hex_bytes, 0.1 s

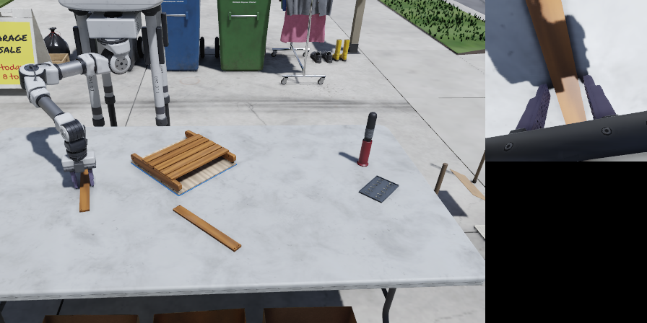R -574 947 1290, 0 100 0, 96 0 29, 46. Base. Camera 1727, 1 54 84, 100 -2 0

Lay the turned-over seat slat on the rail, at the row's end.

80080080080080080094F800800800
